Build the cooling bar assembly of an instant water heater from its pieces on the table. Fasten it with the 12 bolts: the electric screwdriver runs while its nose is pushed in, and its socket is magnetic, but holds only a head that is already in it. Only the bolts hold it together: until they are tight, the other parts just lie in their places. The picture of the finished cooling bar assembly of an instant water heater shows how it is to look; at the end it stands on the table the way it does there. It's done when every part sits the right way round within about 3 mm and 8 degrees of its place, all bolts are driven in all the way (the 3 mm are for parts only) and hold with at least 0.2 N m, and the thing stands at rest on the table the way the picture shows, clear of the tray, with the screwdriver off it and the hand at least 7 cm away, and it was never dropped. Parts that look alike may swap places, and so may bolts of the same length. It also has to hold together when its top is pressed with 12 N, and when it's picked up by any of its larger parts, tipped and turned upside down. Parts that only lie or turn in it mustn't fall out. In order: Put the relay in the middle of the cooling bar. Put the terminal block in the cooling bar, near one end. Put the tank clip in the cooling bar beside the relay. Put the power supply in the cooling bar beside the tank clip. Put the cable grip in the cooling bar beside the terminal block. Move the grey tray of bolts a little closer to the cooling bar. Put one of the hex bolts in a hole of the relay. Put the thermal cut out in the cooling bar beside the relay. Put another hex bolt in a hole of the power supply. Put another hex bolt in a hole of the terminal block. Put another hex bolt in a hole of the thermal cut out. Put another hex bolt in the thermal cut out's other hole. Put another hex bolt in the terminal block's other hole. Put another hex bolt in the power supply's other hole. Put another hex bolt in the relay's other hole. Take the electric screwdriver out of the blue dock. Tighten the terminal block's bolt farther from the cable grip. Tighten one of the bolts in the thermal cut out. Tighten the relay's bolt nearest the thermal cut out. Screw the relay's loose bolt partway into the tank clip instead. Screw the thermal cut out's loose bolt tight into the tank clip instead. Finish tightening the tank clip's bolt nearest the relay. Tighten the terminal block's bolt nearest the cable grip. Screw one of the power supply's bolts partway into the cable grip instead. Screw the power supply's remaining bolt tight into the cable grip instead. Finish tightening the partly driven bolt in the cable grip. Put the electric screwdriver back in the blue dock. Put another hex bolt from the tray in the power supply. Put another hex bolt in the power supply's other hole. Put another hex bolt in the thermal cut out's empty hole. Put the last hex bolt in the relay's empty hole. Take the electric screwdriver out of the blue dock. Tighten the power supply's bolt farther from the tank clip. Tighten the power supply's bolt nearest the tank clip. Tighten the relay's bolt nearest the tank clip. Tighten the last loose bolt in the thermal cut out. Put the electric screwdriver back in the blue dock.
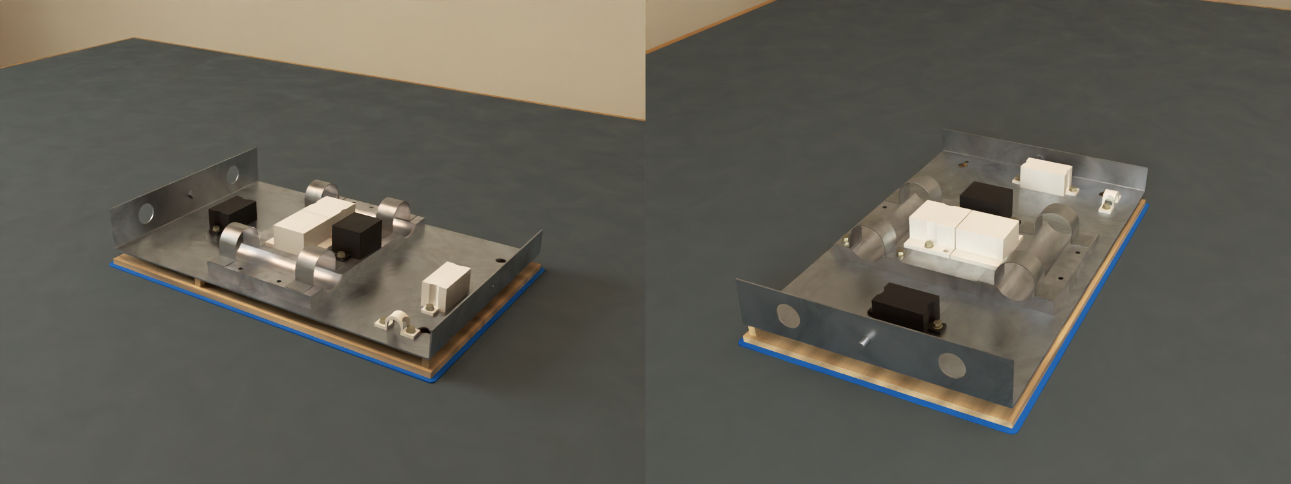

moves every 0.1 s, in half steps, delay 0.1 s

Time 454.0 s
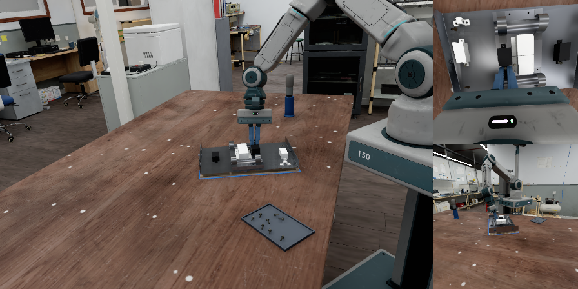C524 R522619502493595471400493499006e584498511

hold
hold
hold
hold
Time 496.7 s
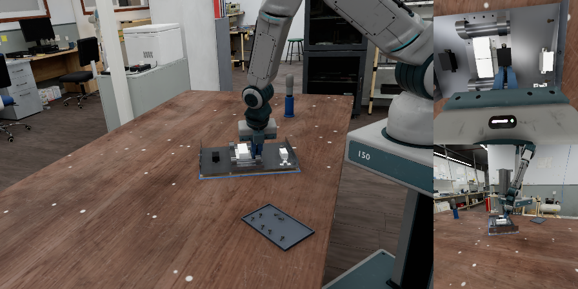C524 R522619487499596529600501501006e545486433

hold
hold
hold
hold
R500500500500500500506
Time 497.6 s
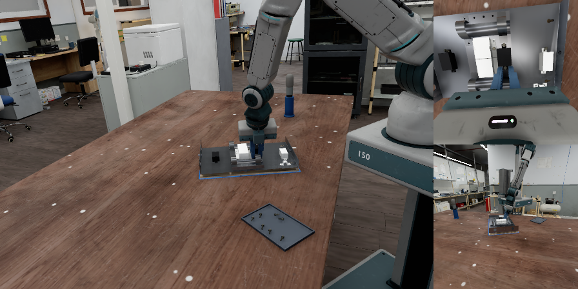C524 R522619487499596529600500501012e545486433

R500484494
R497464486498500500500
R491444476494500500500
R480432467488502501500
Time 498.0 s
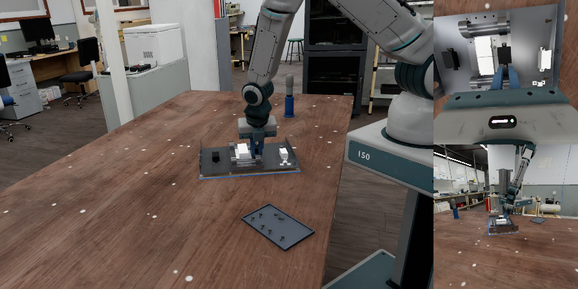C524 R522616486499596529600500502012e548484432

R464426458482502501500
R452424450474500499500
R445426443470500499500
R449430436466500500500
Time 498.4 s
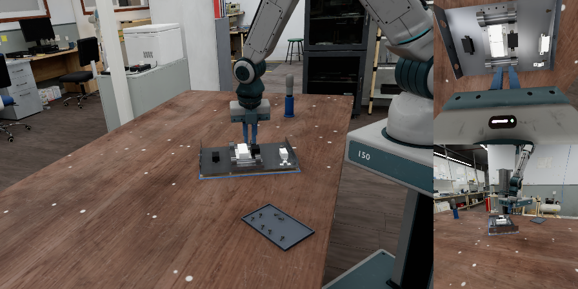C524 R515600477499599516600501501012e558475430

R457440428462500500500
R466452426462500500500
R476468423460500500500
R482480421460500500500
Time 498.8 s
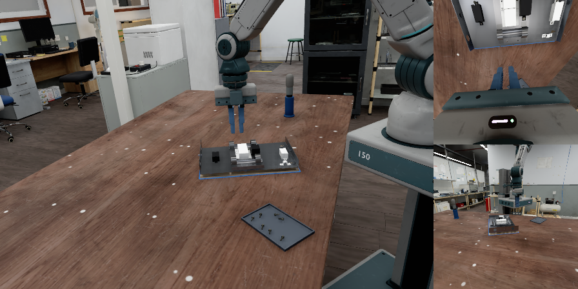C524 R506587462499600491600501500012e563470435

R490490422460502500500
R494494422460502500500
R498498424460500500500
R498500424460500502500
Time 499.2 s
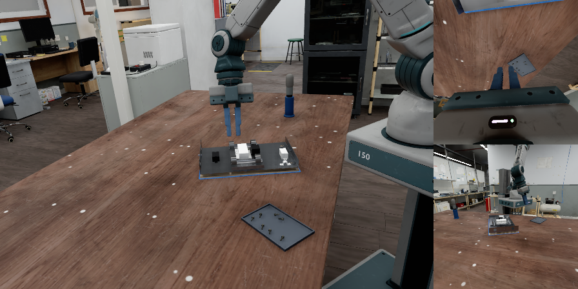C524 R503584446499593463600500499012e563471439

R500506424460502502500
R502510422460502500500
R510522419460500500500
R516534417460500500500
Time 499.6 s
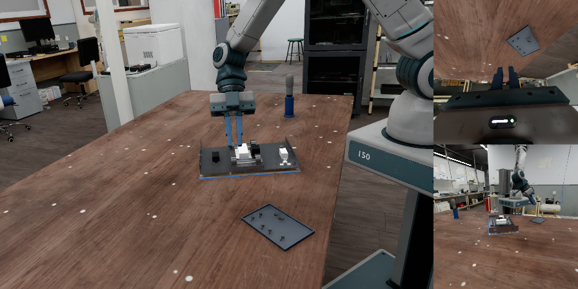C524 R503585429499579438600501499012e559474443

R526548421464500500500
R533562428470502499500
R539572436474502501500
R543578446480500501500
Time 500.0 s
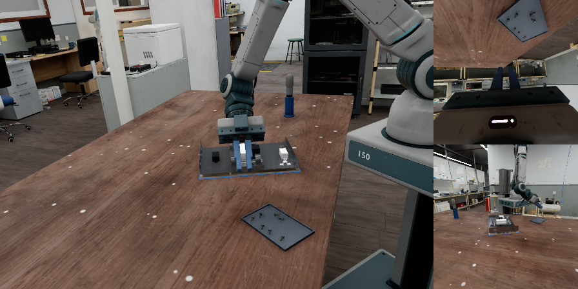C524 R508594412499560420600500499012e550482448

R542580456484500501500
R536578462486500501500
R527568473490500500500
R517556483
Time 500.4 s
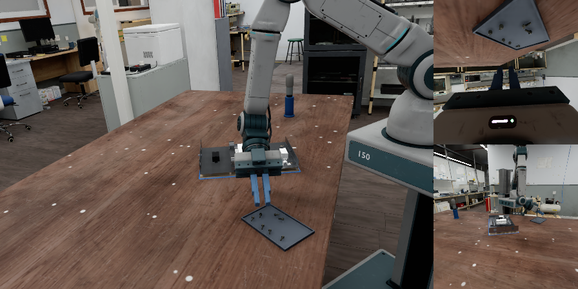C524 R517611402498549413600501499012e539497452

R510542492498500498500
R504530498
R500516500
hold
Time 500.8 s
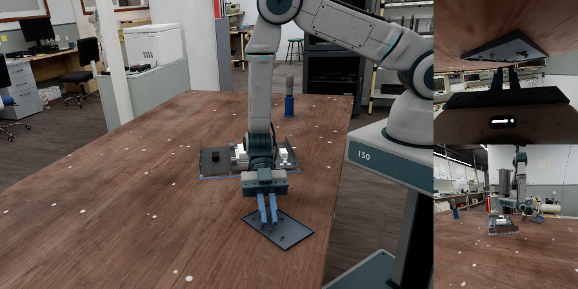C524 R519620400499547411600500499012e534506453

hold
hold
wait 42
R500500500500500500503
R502504502500502502500
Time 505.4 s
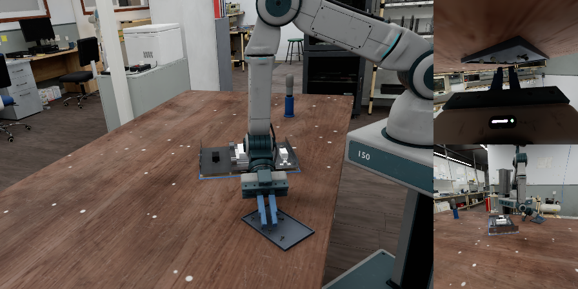C524 R519621400499547412600500499012e533507453

R504508502500504502500
R504510502500504500496
R500510500
R498508500
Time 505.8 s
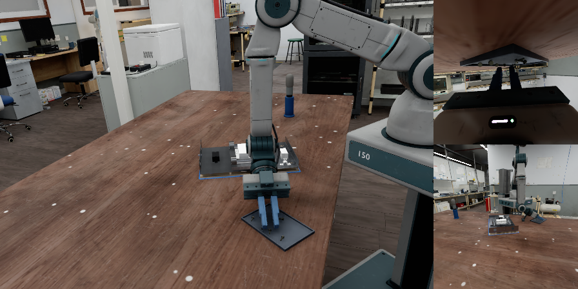C524 R520622400497547412600500497011e533508454

R498506500
hold
hold
hold
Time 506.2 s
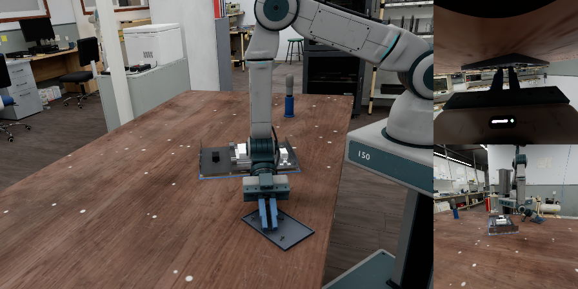C524 R519624400497547412600500496011e533509454

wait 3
R502500500500500500497
hold
hold
R498500500500500500497
hold
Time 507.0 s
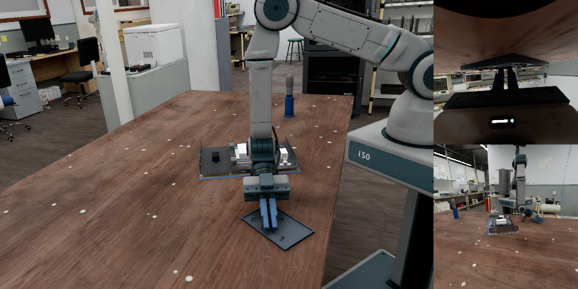C524 R520624400497547412600500496007e533509455

hold
R502496500
R500484500
R500474502
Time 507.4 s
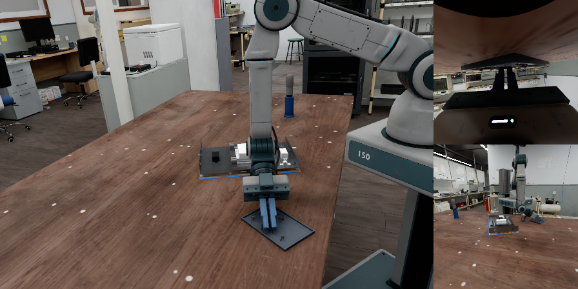C524 R520623400497547412600500496006e533509454

R500474500
R502482500
hold
R500498500
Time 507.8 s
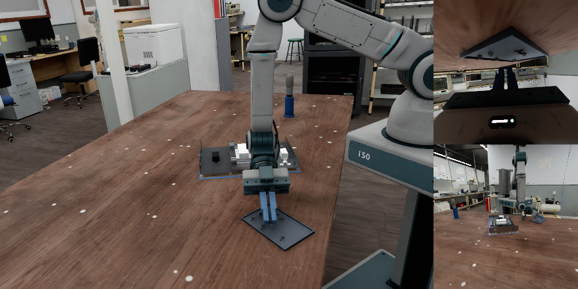C524 R520619400497547412600500496006e535504454

hold
hold
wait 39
R500498502
R496486506504500500500
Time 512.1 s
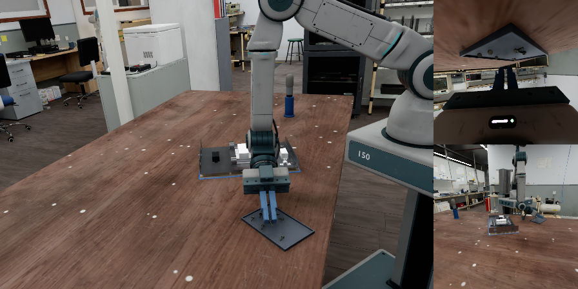C524 R520618400497547412600500496006e535504454

R493474516510500500500
R486478539522498499500
R477488561532498498500
R471494573536500500500
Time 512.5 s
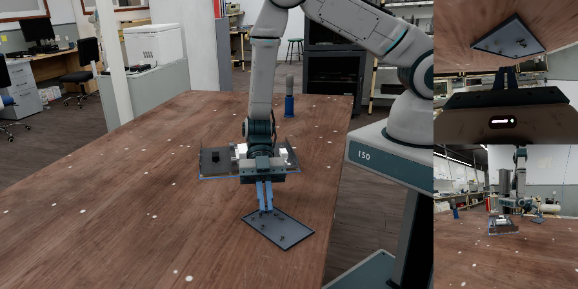C524 R517615406497556418600500497006e538497452

R474496575538500500500
R476498575538498500500
R473498573540498500500
R472500575540500500500
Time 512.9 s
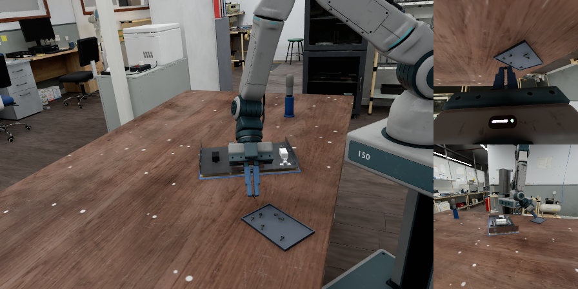C524 R512614422498577436600501498006e544489447

R470498576538500500500
R472498577538500500500
R472494579538500500500
R474494577540500498500
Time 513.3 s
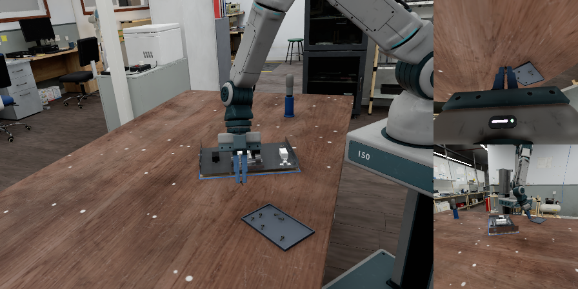C524 R505613439497591459600502498006e547485440

R474494577540498498500
R474498577538498500500
R474498579538500500500
R472498581540500500500
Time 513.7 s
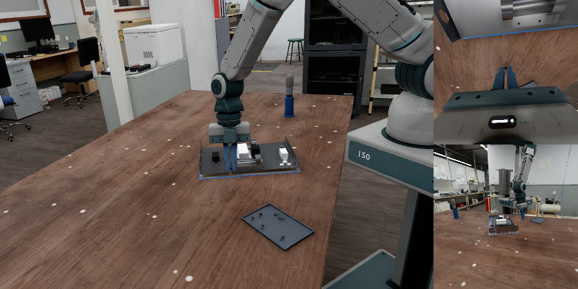C524 R500612455498599486600502499006e546485432

R470498584540498500500
R466496588536498500500
R466496592532500500500
R474504577526500499500
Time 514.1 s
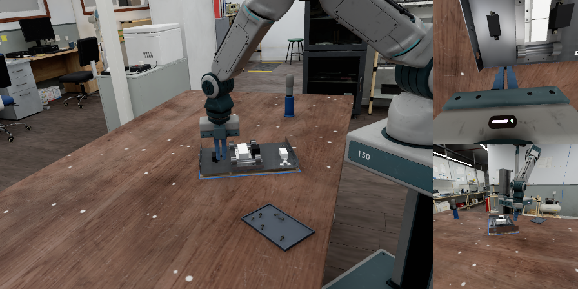C524 R493611473498599513600502501006e543491424

R481514557518500499500
R488524535512500499500
R493528522508500502500
R497526512
